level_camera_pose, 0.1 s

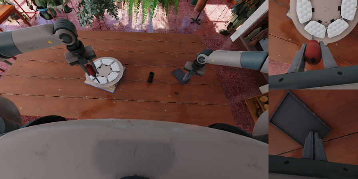R 426 694 427, 0 100 -1, 87 0 -49, 2. L -263 496 358, 0 100 0, 89 0 45, 36. Base. Camera 709, 0 90 43, 100 0 0
R607673357500600499587500451002 L434624339500600500589500545036 B500500500

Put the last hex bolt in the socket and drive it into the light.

R607673357500600500587500451000 L434625340500600500589500545000
